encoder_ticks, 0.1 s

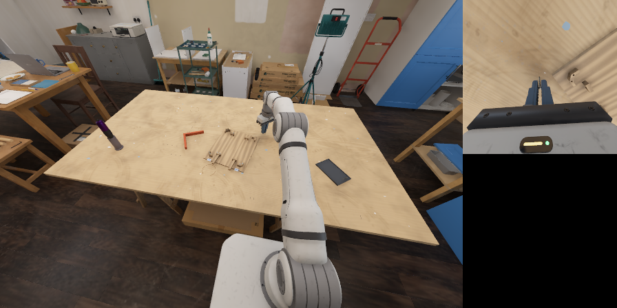R joints -8 64 46 0 71 -35, 790 101 46, 0 0 -100, -68 73 0, 6. Torso joints 405. Base. Head 10 48. Camera 1 164 675, 66 12 -74, 18 -98 0
1959,2774,2568,2048,2851,1645,6,405,0,0,2048,2167,2593

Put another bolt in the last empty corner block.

1999,2697,2719,2048,2776,1746,3,405,0,0,2048,2167,2593
